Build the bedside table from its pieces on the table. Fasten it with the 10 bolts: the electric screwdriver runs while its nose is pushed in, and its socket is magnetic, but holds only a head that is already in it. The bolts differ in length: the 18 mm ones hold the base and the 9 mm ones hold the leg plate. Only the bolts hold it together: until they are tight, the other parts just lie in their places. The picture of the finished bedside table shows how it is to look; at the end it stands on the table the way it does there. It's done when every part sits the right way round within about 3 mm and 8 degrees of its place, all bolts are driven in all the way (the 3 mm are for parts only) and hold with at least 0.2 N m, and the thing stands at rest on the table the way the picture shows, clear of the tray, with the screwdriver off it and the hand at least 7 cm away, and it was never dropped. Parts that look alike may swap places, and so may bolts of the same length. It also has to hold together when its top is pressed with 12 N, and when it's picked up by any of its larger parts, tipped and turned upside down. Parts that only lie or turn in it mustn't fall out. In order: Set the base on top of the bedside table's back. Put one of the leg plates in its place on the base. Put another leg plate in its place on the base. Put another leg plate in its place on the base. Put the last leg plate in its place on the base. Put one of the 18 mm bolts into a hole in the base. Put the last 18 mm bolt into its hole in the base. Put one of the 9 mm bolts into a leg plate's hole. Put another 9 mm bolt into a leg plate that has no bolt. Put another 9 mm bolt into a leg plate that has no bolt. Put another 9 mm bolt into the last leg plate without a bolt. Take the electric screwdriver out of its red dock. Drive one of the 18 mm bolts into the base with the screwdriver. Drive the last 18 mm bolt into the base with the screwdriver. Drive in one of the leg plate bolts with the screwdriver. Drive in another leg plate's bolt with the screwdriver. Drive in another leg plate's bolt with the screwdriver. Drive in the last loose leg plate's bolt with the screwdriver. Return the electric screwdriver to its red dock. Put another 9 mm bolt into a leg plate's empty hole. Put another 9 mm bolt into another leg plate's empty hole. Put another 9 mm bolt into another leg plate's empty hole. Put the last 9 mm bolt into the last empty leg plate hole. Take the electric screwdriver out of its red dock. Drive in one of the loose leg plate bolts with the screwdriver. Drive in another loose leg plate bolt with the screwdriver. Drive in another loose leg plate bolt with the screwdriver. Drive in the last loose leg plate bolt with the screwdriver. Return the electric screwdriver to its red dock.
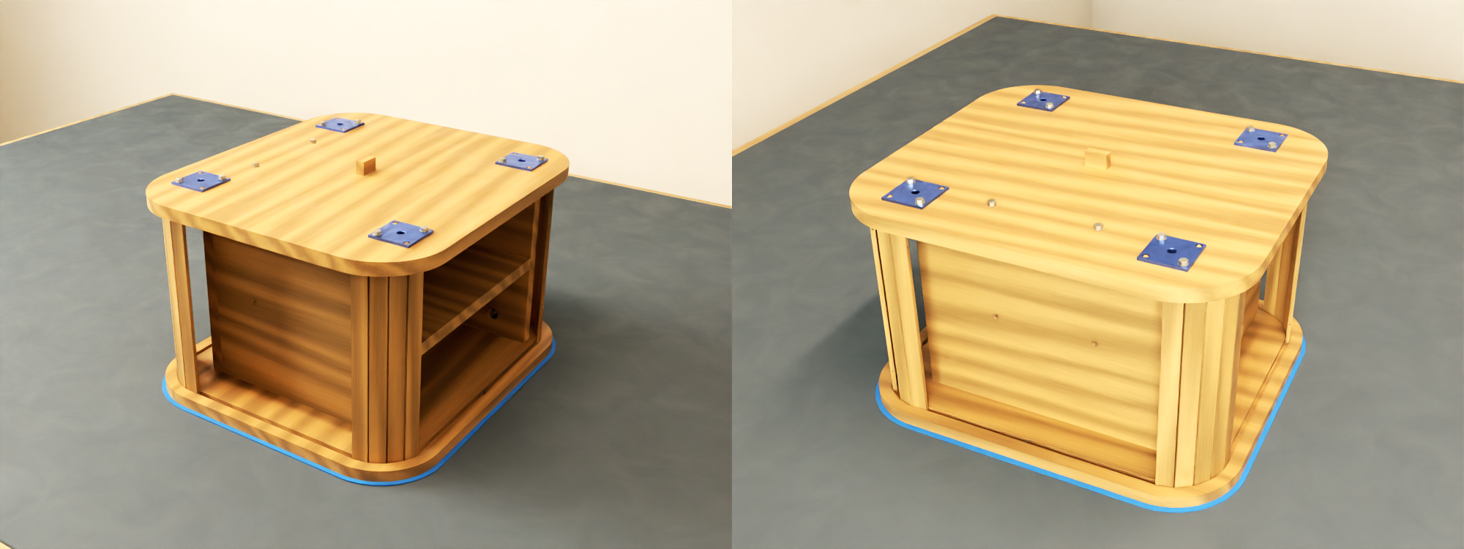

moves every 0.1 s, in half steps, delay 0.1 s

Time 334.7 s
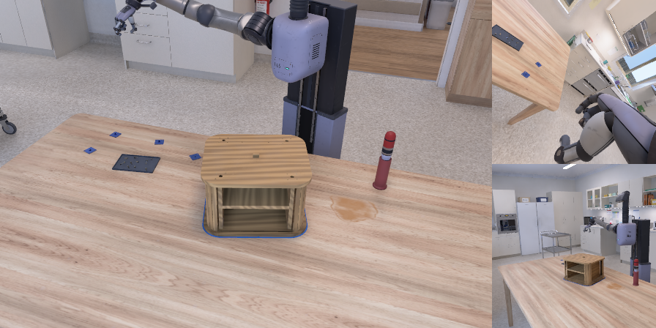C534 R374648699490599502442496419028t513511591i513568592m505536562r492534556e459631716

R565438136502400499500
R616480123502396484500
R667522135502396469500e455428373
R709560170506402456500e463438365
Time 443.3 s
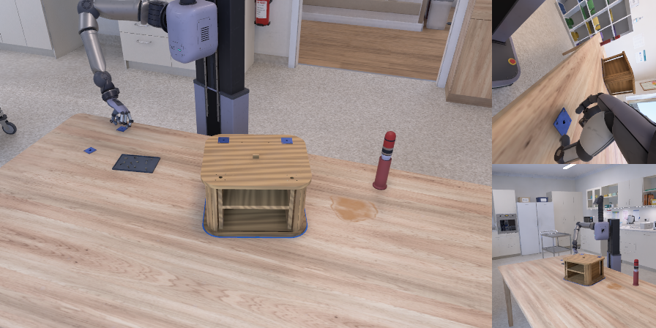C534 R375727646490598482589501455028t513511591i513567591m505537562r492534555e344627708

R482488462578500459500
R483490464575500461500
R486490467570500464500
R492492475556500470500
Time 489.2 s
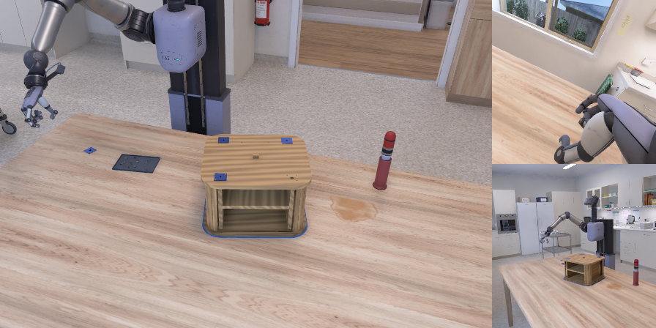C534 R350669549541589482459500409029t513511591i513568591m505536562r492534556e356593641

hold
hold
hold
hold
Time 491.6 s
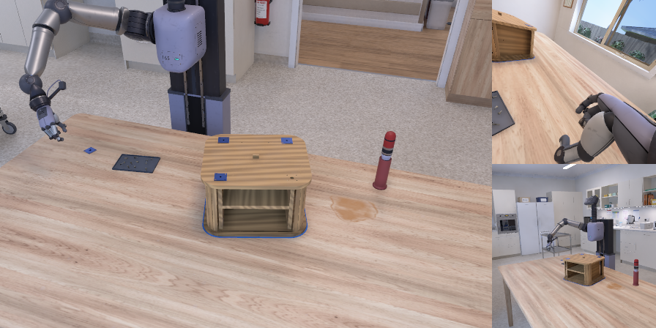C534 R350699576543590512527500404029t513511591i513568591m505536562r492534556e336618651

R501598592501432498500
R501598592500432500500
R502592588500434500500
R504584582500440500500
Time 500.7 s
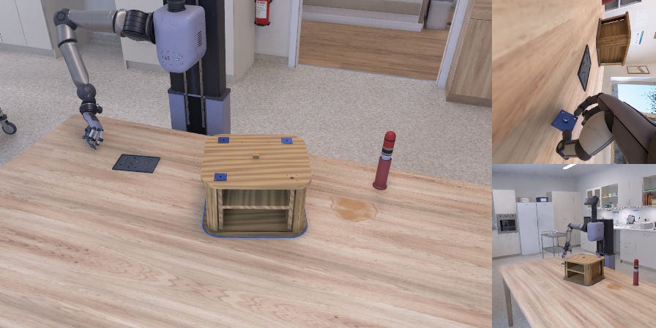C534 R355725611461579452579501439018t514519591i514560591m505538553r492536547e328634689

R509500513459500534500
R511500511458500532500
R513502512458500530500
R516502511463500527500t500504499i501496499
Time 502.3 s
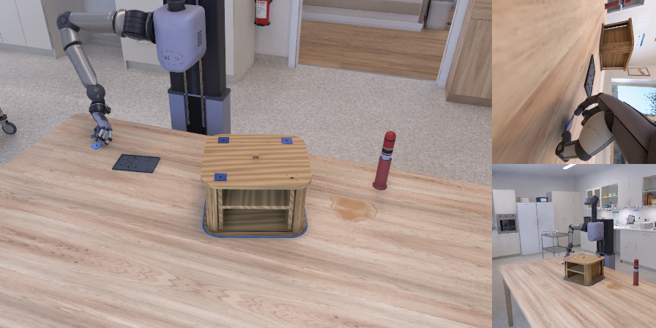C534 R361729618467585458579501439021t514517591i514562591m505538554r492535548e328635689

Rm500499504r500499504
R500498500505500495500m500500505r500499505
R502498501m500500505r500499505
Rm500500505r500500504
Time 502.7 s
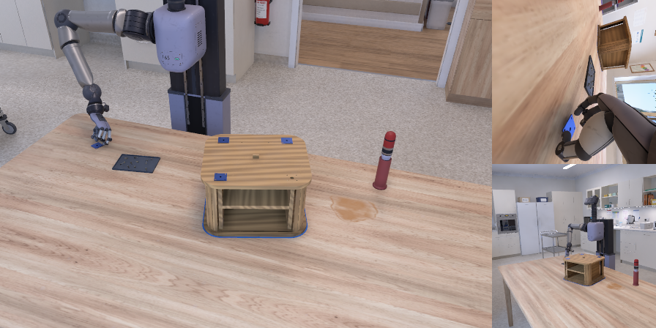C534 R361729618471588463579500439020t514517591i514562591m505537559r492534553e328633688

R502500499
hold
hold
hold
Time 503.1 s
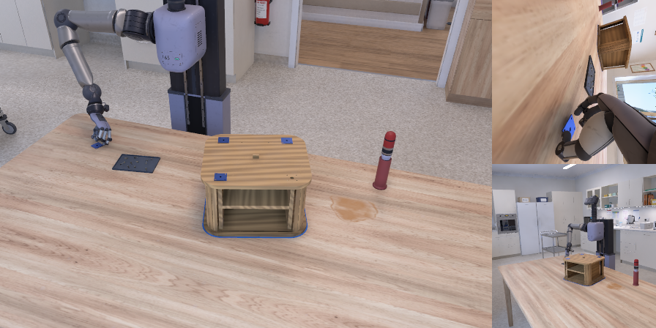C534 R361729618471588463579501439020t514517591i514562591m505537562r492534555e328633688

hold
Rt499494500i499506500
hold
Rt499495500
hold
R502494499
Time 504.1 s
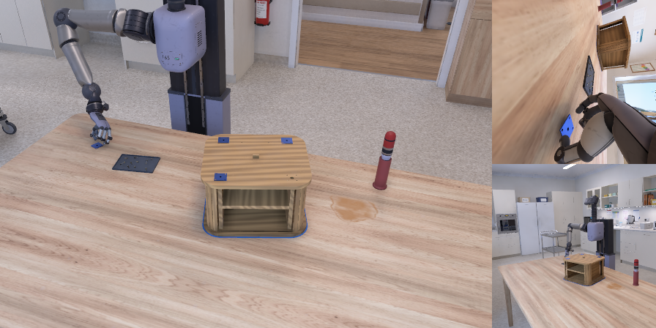C534 R361727618473590465579501439029t513511591i513568591m505537562r492534555e328629684

R480486476556500455500
R479488471564500449500
R478488469569500447500
R480490467569500447500
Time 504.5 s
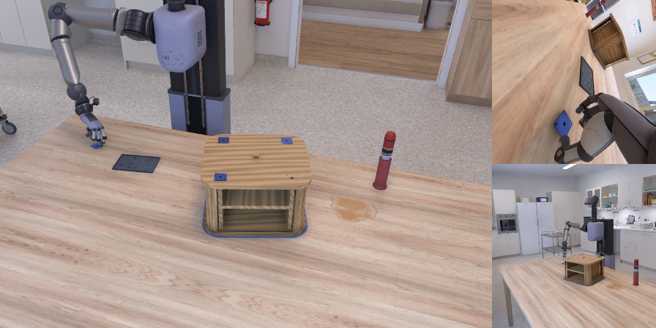C534 R358726615498600499579501439029t513511591i513568591m505537562r492534555e329623671

R482490468565500447500
R487492471554500455500
R491494479541500466500
R497496487527500478500
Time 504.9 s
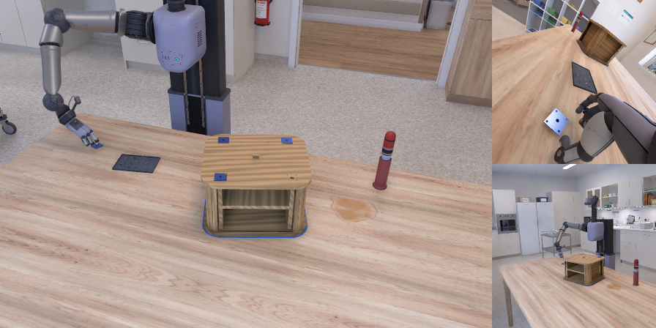C534 R356725612520594528580501439029t513511591i513568591m505537562r492534555e332627655

R500498494514500487500
hold
R502498501502500499500
hold
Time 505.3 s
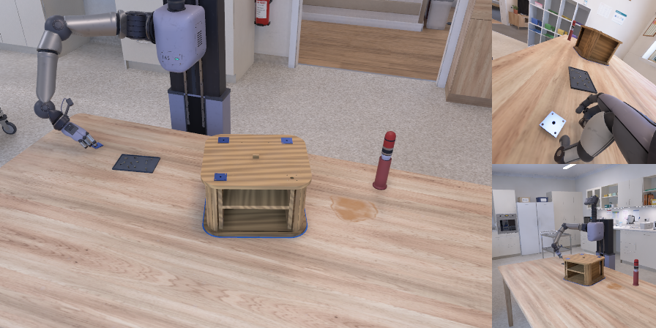C534 R356725611527589536580500439029t513511591i513568591m505537562r492534555e333629652

hold
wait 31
R502500501500496500500
R504500499500490500500
R508500500500476500500
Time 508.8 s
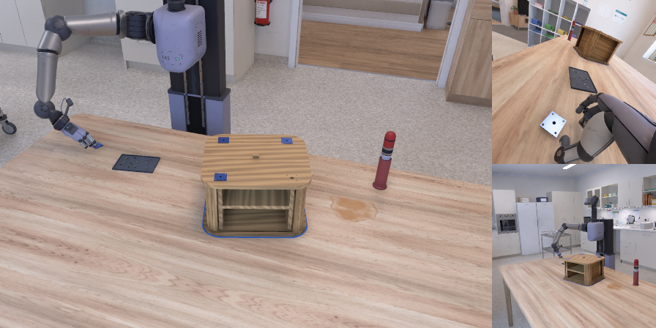C534 R356725611527589536580500440029t513511591i513568591m505537562r492534555e333629652

R513500499500460500500
R515498498500444500500
R519498497500432500500
R521498500500424500500
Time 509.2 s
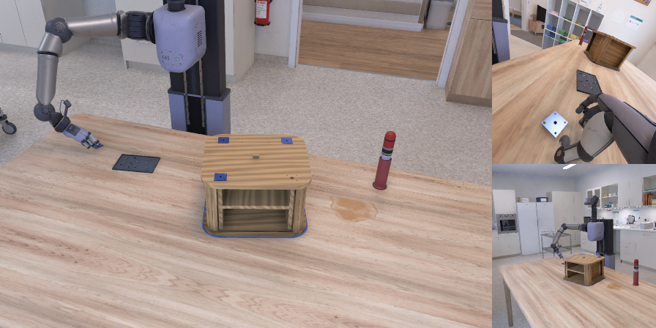C534 R357725611518589541591500459029t513511591i513568591m505537562r492534555e337630645

R523498500500420500500
R522500502500420500500
R520498502500420500500
R522498502500420500500
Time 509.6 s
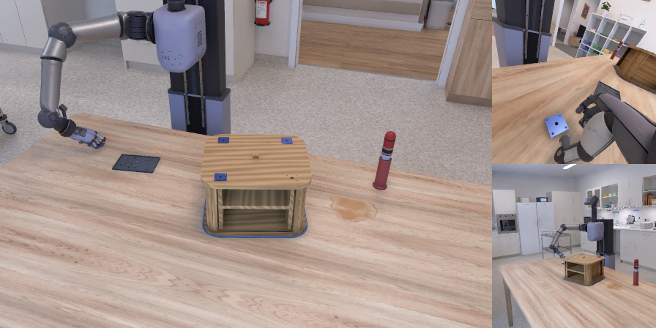C534 R360725611500589545600500501029t513511591i513568591m505537562r492534555e344631635

R522498502500420500500
R522498502499420502500
R522498504499420502500
R522498504500424500500
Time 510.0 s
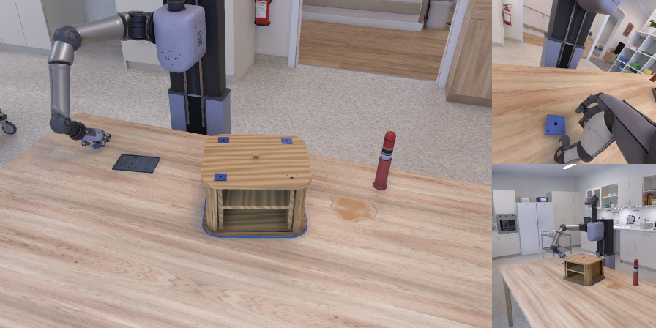C534 R362725611478590539588500548029t513511591i513568591m505537562r492534555e351630627

R519498505502430501500
R515498504502444501500
R512498503500458500500
R510498503500474500500
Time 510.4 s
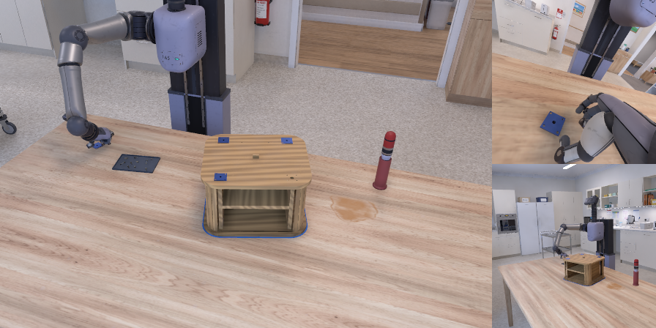C534 R364725612468589531569500572029t513511591i513568591m505537562r492534555e357628622

hold
hold
hold
hold
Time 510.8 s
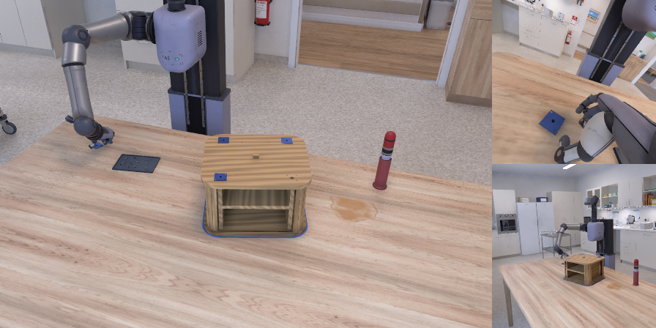C534 R365725612465589528562500578029t513511591i513568591m505537562r492534555e359628621

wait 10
R499500502i500499500
R494506507
R484512514t500501500
R475518522
R470522527
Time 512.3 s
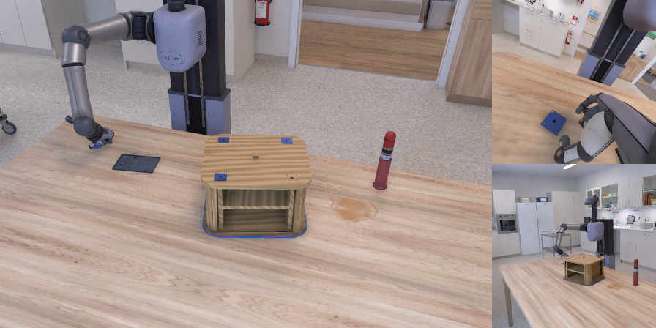C534 R363726613465589528563500578028t513511591i513567591m505537562r492534555e358629622

R473522523
R481520517499500502500
R489516509
R496512505
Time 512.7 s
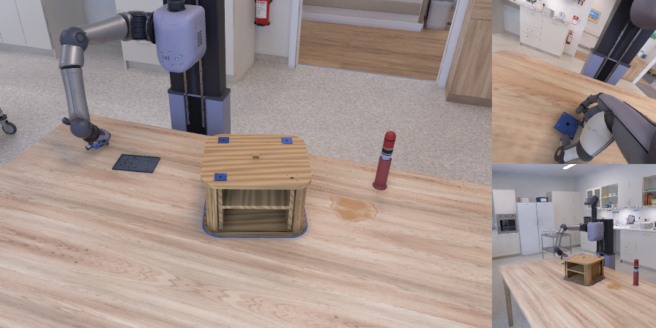C534 R359730616465589528563500578028t513512591i513567591m505537562r492534555e356631623

R499510502
R502508501
hold
hold
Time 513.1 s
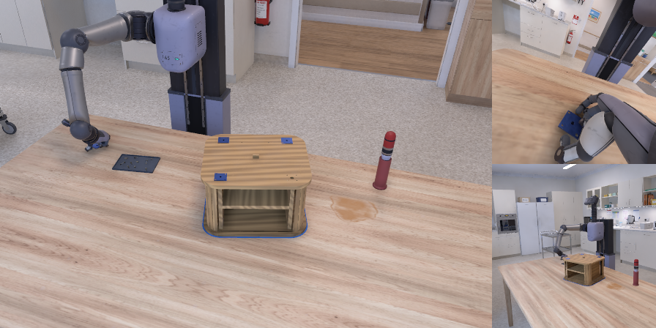C534 R358731616465589528563500578027t513512591i513567591m505537562r492534555e356632623

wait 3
Ri500499501
hold
R501500502t499501500
R499496502
R500494500t499503500
R500494500t500503499i500497499
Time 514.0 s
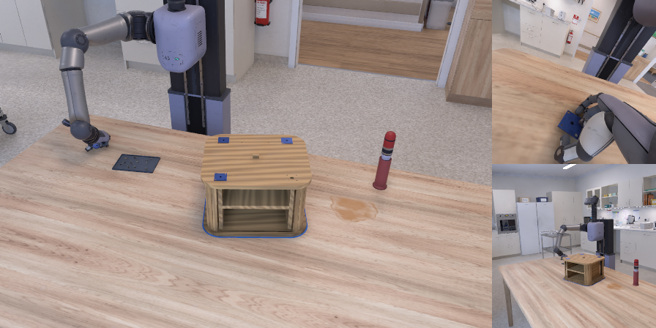C534 R358731617465589528563500578026t513513591i513566592m505537562r492534555e356631623

R502494501t501506499i501494498m500500497r500500497
Rt501505499i501494498
Rt501505499i501495499
Rm500500497r500500498
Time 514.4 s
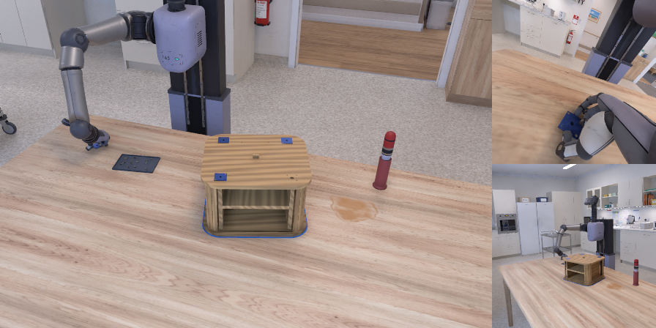C534 R358731617465589528563500578018t514518590i514561590m505537559r492534552e356631623

Rt500504500i500497500r500500498
Ri500496500m500500497r500500498
Rt500505499i500495499m500500497r500500498
Ri501494499r500500498
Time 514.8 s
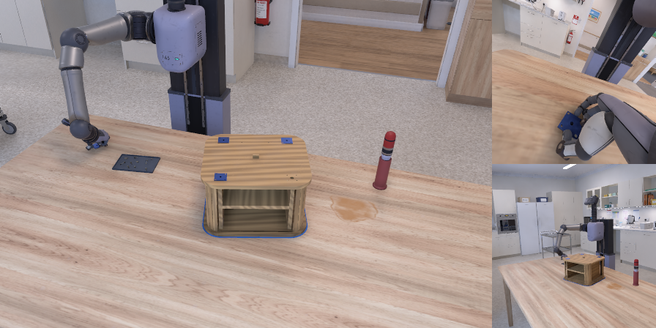C534 R358731616465589528563500578018t514518590i514561591m505537556r492534550e356631623

Rt500506499m500500498r500501498
Rm500501498r500501498
hold
R502498501t500506498r500501499
R502496501
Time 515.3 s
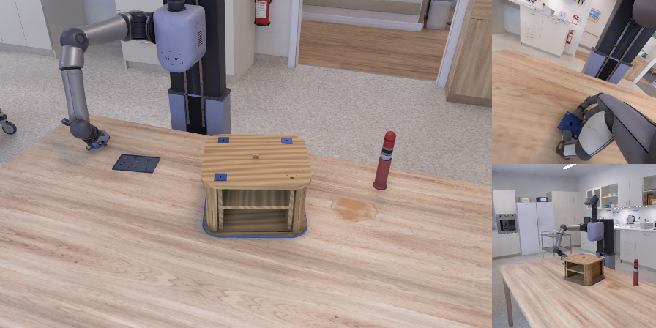C534 R359731616465589528563500578018t514518591i514560591m505538553r492535548e356631623

R502494501
R502490501
R502486501
R502482501
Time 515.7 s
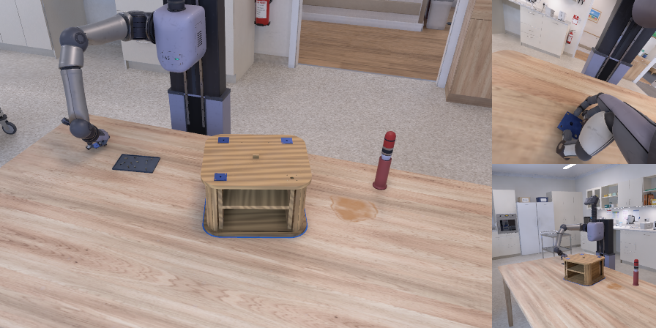C534 R358730616465589528563500578018t514519591i514561591m505538553r492536547e356630623

R503482503
R504484501
R502488501
hold
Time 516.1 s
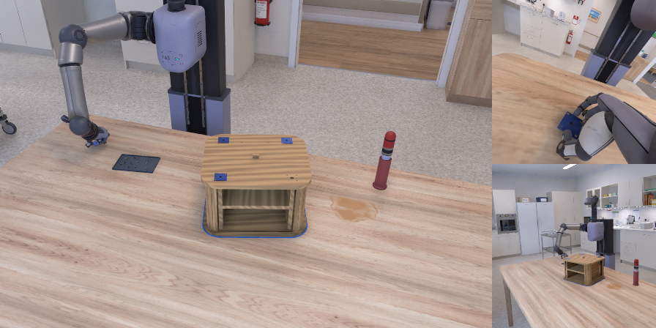C534 R359727616465589528563500578018t514519591i514561591m505538553r492536547e355628624

hold
hold
Ri501494498
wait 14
Rt501505499
hold
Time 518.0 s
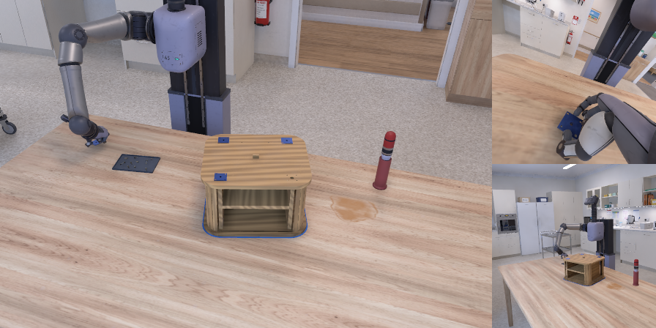C534 R358727616465589528563500578018t514519591i514561591m505538553r492536547e355628624

hold
hold
hold
Rt500506498
hold
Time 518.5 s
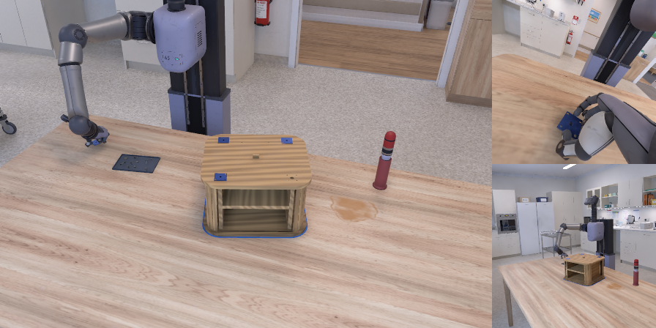C534 R358727616465589528563500578018t514518591i514560591m505538553r492536547e355628624

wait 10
R502492501
R502484501
R502466501
R502448501i501494497
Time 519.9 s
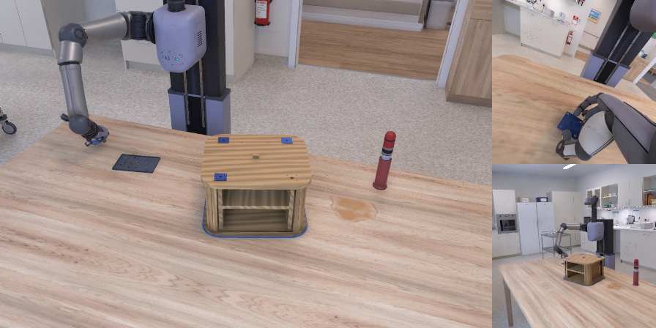C534 R358725616465589528563500578018t514518591i514560591m505538553r492536547e355626624

R502422501
R501402498
R502384499
R504374501
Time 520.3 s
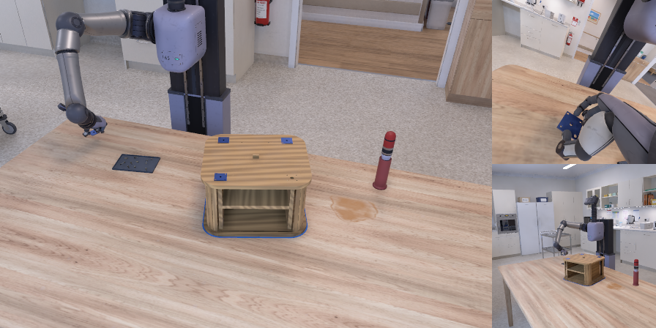C534 R358712616465589528563501578018t514518591i514560591m505538553r492536547e354615628

R503370503
R503368505
R503370503
R501372502
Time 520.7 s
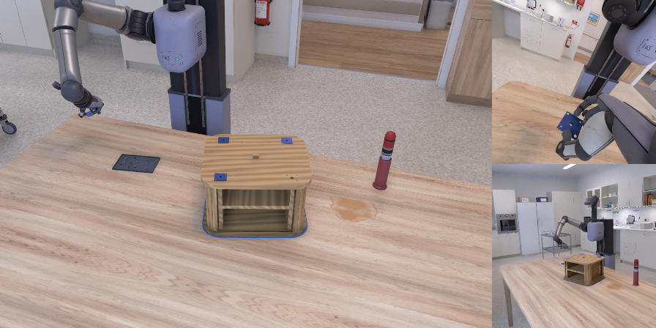C534 R358691616465589528563501578018t514518591i514560591m505538553r492536547e353601636

R502384501
R502400501
R502424501
R502446501
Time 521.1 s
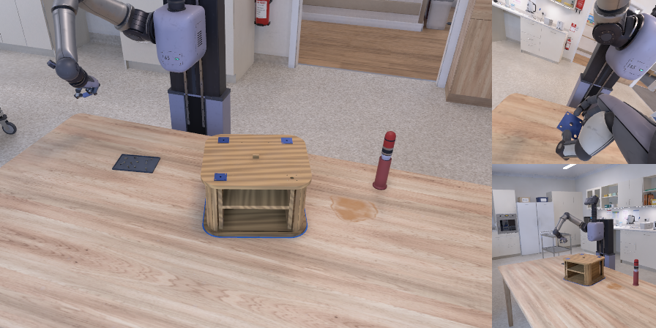C534 R358675617465589528563501578018t514518591i514560591m505538553r492536547e354593642

R502466501
hold
hold
hold
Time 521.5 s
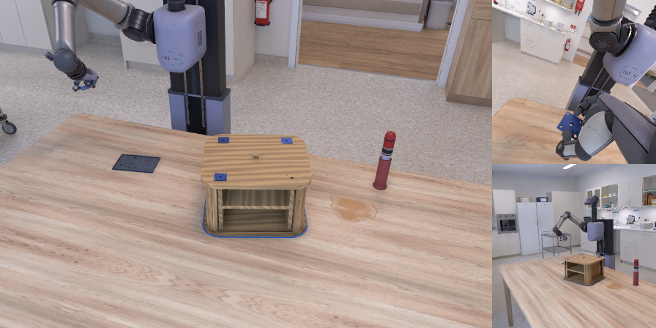C534 R358671617465589528563500578018t514518591i514560591m505538553r492536547e355591644

hold
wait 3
B500503500
Ri500494498 B500508500
B500514500
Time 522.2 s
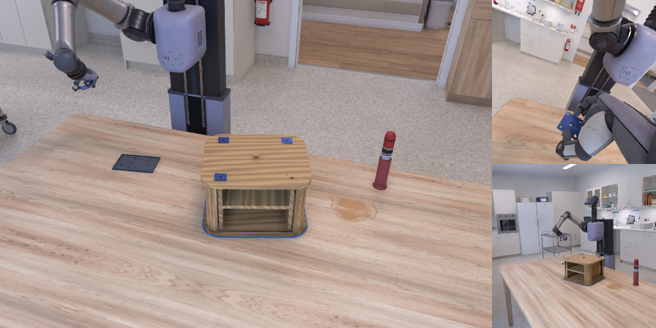C534 R359671616465589528563500578018t514518591i514560591m505538553r492536547e356591643

B500520500
B500527500
B500532500
B500537500
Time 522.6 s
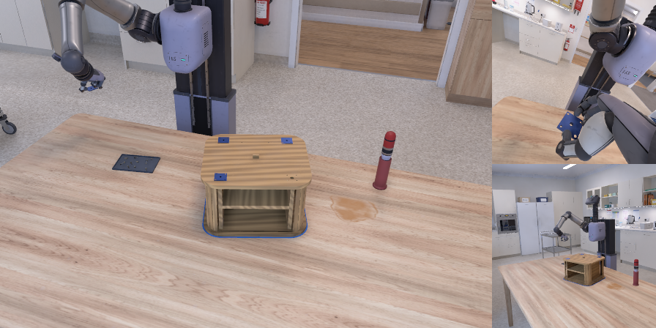C534 R368671613465589528563500578018t514518591i514560591m505538553r492536547e366591640

B501542500
B501547500
B500552500
Rt499506498 B500556500
